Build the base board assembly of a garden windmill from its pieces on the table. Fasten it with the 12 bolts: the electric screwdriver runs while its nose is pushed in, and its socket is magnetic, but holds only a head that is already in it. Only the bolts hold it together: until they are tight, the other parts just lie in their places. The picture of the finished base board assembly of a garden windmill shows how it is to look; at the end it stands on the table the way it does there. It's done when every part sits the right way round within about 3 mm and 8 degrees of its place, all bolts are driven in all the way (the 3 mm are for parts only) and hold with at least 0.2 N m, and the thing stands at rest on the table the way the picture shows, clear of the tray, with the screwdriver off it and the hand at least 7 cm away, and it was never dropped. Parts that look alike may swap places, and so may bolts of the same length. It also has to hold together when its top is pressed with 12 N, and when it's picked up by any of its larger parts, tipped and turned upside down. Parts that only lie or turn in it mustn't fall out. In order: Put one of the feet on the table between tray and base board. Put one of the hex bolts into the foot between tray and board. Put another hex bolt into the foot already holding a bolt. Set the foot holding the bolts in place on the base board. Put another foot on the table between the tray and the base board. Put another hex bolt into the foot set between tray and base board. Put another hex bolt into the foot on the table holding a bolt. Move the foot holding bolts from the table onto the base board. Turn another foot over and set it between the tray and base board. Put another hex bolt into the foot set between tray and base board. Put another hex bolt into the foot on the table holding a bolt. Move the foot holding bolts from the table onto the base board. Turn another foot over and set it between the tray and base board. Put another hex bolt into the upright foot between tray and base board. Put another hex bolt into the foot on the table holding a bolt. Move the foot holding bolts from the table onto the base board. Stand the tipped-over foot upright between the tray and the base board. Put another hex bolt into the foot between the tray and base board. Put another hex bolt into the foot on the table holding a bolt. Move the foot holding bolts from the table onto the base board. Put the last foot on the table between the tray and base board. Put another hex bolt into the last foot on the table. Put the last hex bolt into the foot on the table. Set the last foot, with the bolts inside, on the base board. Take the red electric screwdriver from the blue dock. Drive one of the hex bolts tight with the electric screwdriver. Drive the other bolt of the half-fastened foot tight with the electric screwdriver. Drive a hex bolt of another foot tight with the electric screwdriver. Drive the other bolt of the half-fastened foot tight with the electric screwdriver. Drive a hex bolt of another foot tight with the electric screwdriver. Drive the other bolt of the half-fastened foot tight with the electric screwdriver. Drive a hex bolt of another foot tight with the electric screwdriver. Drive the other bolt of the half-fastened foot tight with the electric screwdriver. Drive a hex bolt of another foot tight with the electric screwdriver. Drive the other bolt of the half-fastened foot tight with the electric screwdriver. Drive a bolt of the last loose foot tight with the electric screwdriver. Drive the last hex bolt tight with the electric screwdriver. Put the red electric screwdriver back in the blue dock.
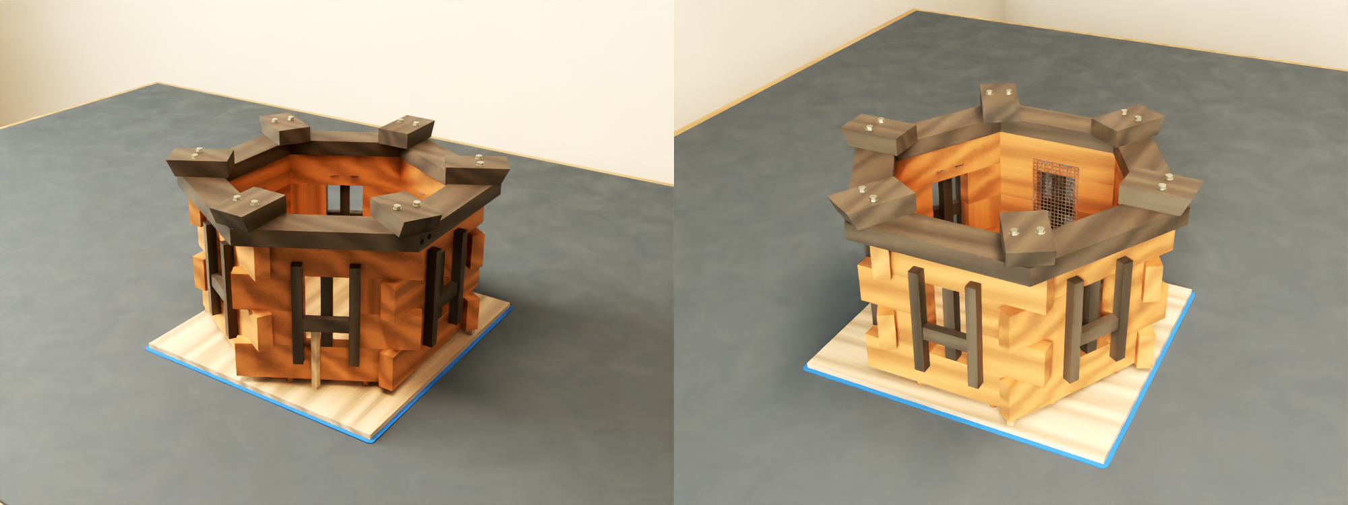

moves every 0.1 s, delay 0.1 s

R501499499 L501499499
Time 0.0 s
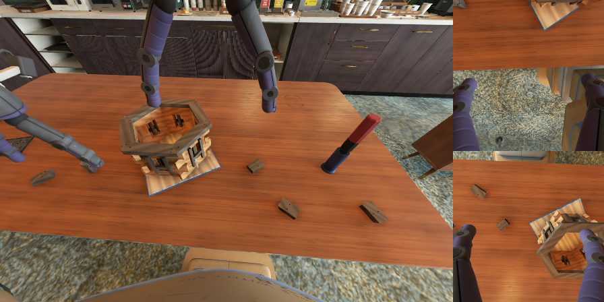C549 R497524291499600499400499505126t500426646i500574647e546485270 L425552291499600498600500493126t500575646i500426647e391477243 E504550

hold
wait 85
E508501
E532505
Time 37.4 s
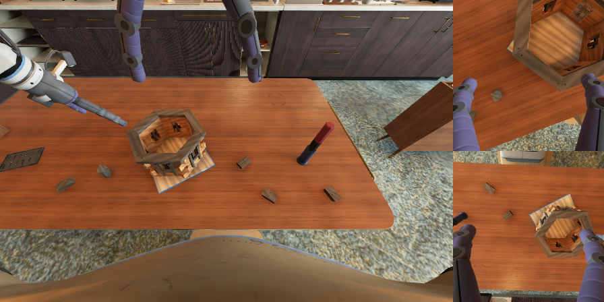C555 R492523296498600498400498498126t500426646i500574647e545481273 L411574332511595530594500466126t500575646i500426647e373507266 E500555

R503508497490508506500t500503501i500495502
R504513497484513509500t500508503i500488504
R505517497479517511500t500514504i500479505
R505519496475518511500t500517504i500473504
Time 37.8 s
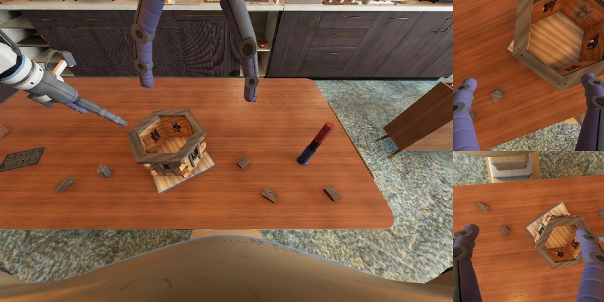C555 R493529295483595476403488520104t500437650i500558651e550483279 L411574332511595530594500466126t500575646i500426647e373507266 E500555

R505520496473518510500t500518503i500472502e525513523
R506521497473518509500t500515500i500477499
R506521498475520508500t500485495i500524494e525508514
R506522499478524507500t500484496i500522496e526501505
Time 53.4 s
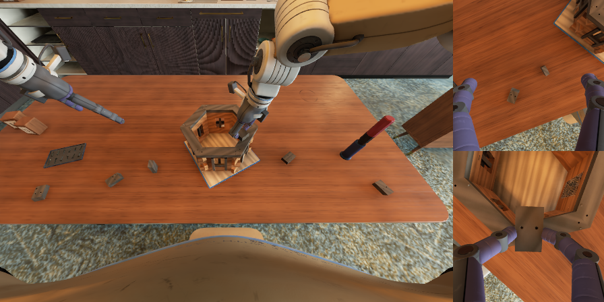C555 R512589333482596519569498572027t500478645i500522646e578505300 L411571332511595530594500466126t500575646i500426647e377505265 E500555

B494558499
B495553500
B495547500
B496540499
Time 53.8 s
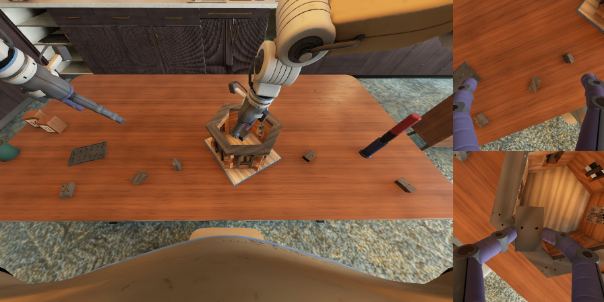C555 R513589333482596519569498572027t500478645i500522646e575505300 L411571332511595530594500466126t500575646i500426647e375504265 E500555

B497531499
B498521500
B499512500
B500507500
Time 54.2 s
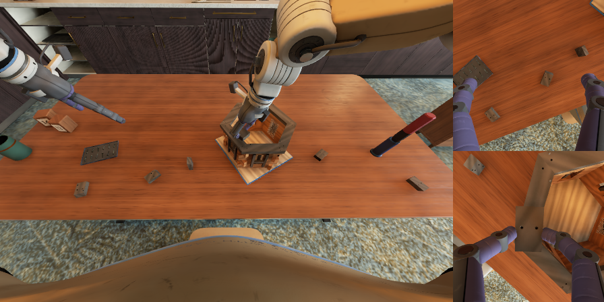C555 R513589333482596519569498572027t500478645i500522646e576505300 L412571332511595530594500466126t500575646i500426647e375504265 E500555

B501510500
B502519500
B504530500
B505540500
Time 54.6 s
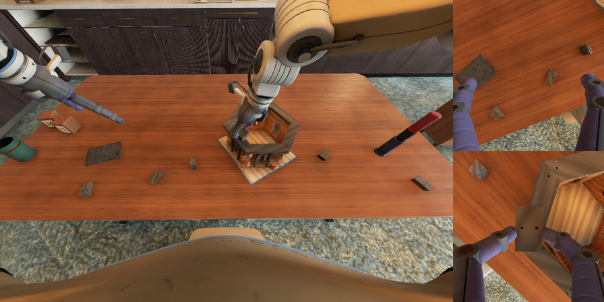C555 R512589333481596519569499573027t500478645i500522646e573505300 L410571332510595530594501466126t500575646i500426647e372505265 E500555

B506549499
B507557499
B508563500
B508567500
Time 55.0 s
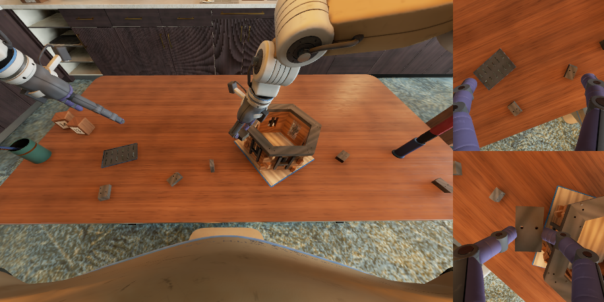C555 R512589333482596519569498573027t500478645i500522646e574505300 L411571332510595530594500466126t500575646i500426647e373505265 E500555

B508570500
B509571500
B509569500
B508567499
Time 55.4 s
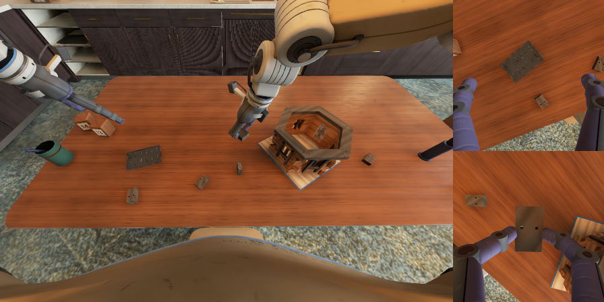C555 R512589333482596519569498573027t500478645i500522646e578505299 L411571332511595530594500466126t500575646i500426647e378505264 E500555

B507560499
R503498498500500500500 B506554500
B505546500
B504537500
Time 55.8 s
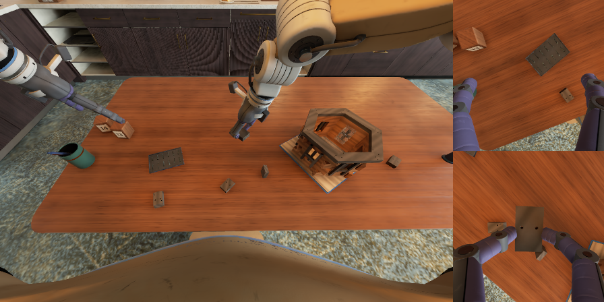C555 R513589333482596519569498572027t500478645i500522646e576505299 L411571332511595530594500466126t500575646i500426647e375504265 E500555

B503527500
B502516500
hold
hold
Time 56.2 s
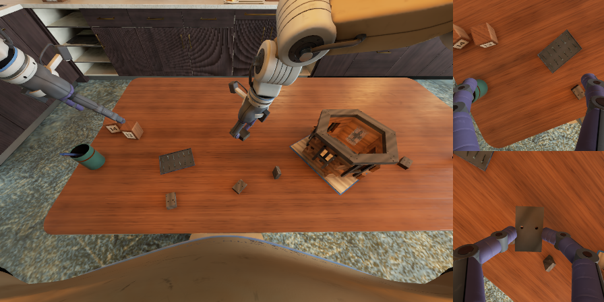C555 R513589333482596519569498572027t500478645i500522646e576505299 L412571332511595530594500466126t500575646i500426647e375504265 E500555

hold
hold
hold
hold
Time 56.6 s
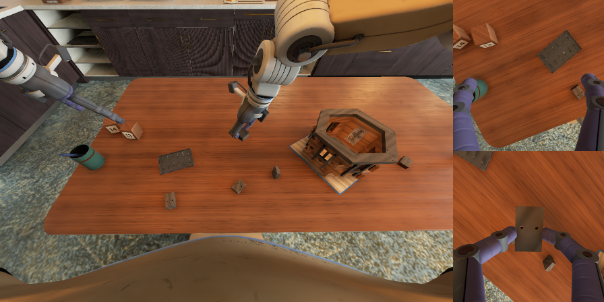C555 R512589333482596519569498573027t500478645i500522646e574505299 L411571332511595530594500466126t500575646i500426647e374505265 E500555

hold
hold
hold
hold
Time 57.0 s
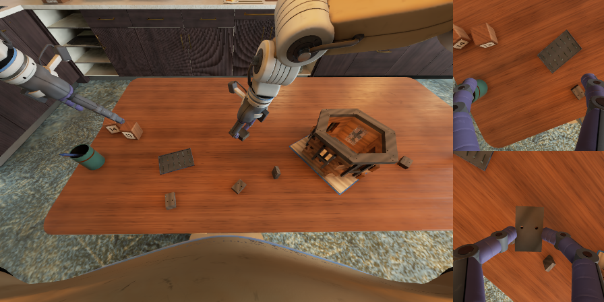C555 R512589333482596519569498573027t500478645i500522646e574505299 L411571332511595530594500466126t500575646i500426647e374505265 E500555

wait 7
Lt500498500i500502500
R501501499 L504502499499499500500t500495502i500507503
R501504499 L508507498498497500500t500487504i500521505
R501511499 L515517499496494500500t500479505i500533506
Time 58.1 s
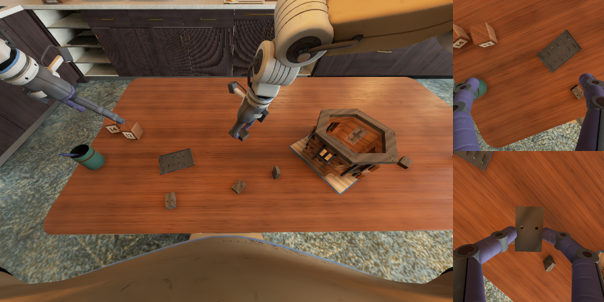C555 R512590333482596519569498572027t500478645i500522646e574506300 L412572332510595529595500468118t500568648i500434649e375505266 E500555

R500518499 L522526498494492499500t500473504i500541502
R499526499 L527534499493489499500t500483501i500526500
R498532500 L530538498492487500500t500486498i500521496
R499536500 L531540497491487500500t500492496i500509495
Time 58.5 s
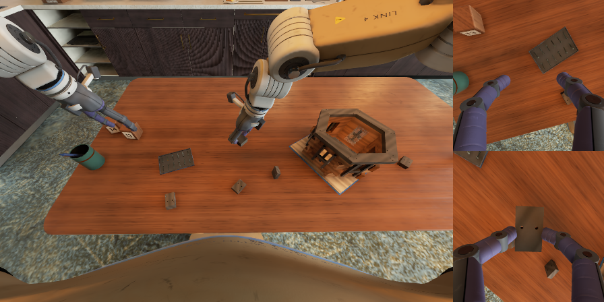C555 R511601334482597519569498573027t500478645i500522646e572512302 L422586332507598520598497483053t500542651i500472651e382506278 E500555

R500536499 L531539497492487500500t500480491i500519488
R500537498 L532541498492487500500i500513491
R499537498 L532541498492487501500t500483493i500514491e536518534
R498535499 L531541498492487501500t500490494i500509487
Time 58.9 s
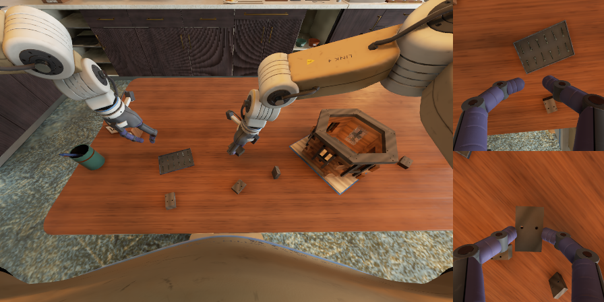C555 R511616334482597519569498572027t500478645i500522646e570523305 L435604331503600509600497502015t500521642i500490640e395513291 E500555

R498534499 L530542498492486501500t500485484i500513476
R499530499 L527540499493488501500t500488480i500507483
R500526498t500525490 L523537500495490502500t500491483i500504491
R500518498 L515528500498494502500t500493490i500502499
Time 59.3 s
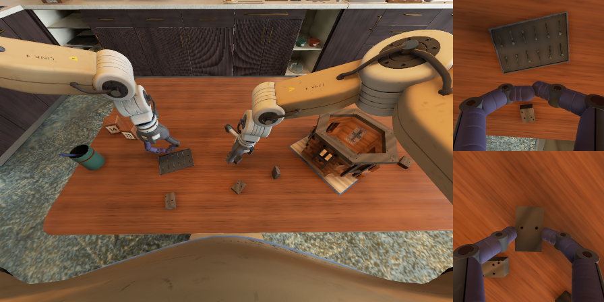C555 R510630333482597519569498572027t500478645i500522646e567533305 L445621330500600498598500519000t500511627i500498620e409524301 E500555

R500512498 L507520499499497501500t500494494i500502502
R500506499 L502510498t500499503i500491511
Lt500500503
Li500492509
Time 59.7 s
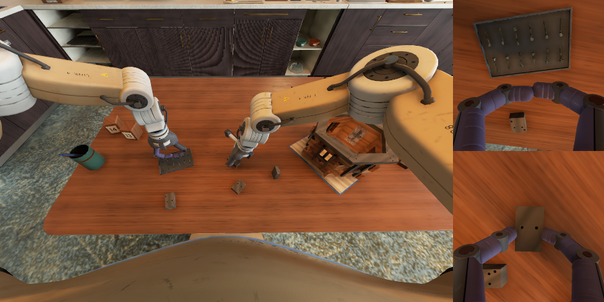C555 R510634334482597519569498572027t500479645i500522646e566535306 L447627330499600497598501522002t500511629i500493627e412528303 E500555

R501499499500499500500 Li500496503
R501499499 Lt500500501
hold
hold
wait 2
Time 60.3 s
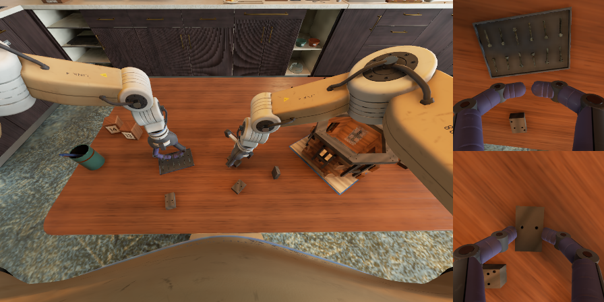C555 R510634334482597519568498573027t500479645i500522646e566535306 L447627330499600497598501522006t500512630i500489630e412528303 E500555

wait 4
Rt500525489
hold
R501502498
R501506498501500501500
R501510499
R502511499
R502509499
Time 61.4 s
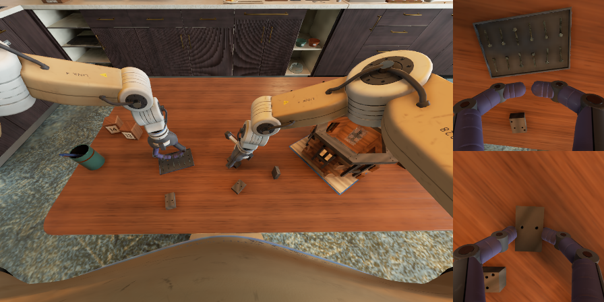C555 R510638334481596520568498573027t500479645i500522646e566538306 L447627330499600497598501522006t500512630i500489630e412528303 E500555

R501507499
R500503499
hold
hold
